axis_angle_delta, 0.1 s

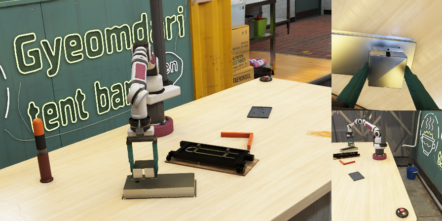R 394 -380 80, 0 0 -100, -71 -70 0, 66. Camera 1545 -1274 748, -72 63 -31, 67 74 -7

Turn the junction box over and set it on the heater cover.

position: 0.0 0.0 -0.2; rotation: -0.19 -0.65 0.73 0.1; gripper: 5.6
